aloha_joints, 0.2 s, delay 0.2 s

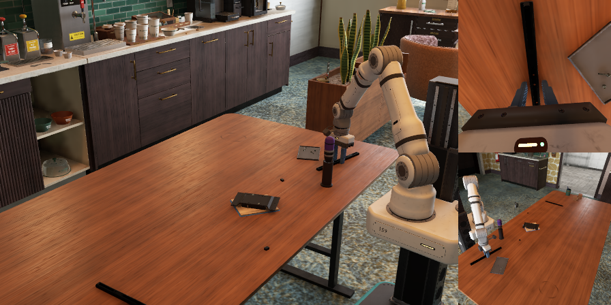R joints 120 33 109 0 38 -112, -193 -439 14, 0 0 -100, -13 -99 0, 30. Torso joints 380. Base. Camera 1685 611 930, -69 -62 -39, -67 74 0
[2.095, 0.575, 1.903, 0.000, 0.660, -1.961, 0.27, 0.380, 0.000, 0.000, 0.000]

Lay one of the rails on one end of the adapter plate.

[2.065, 0.550, 1.923, 0.000, 0.665, -1.931, 0.27, 0.380, 0.000, 0.000, 0.000]
